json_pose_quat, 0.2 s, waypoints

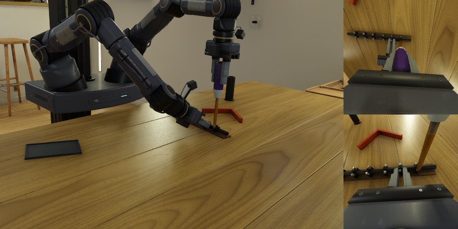R 602 83 24, 14 84 -53, 99 -16 0, 11. L 648 80 191, -1 -1 -100, 99 -16 -1, 31. Base. Camera 1265 -798 397, -65 70 -30, 72 69 5
{"right": {"position": [0.602, 0.083, 0.024], "rotation": [0.315, -0.666, -0.566, -0.370], "gripper": 0.011}, "left": {"position": [0.648, 0.080, 0.191], "rotation": [0.000, 0.763, 0.647, -0.005], "gripper": 0.031}, "base": [0.000, 0.000, 0.000]}

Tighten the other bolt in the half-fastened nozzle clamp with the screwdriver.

{"right": {"position": [0.602, 0.083, 0.022], "rotation": [0.313, -0.667, -0.567, -0.368], "gripper": 0.008}, "left": {"position": [0.648, 0.081, 0.188], "rotation": [0.001, 0.763, 0.647, -0.005], "gripper": 0.000}}
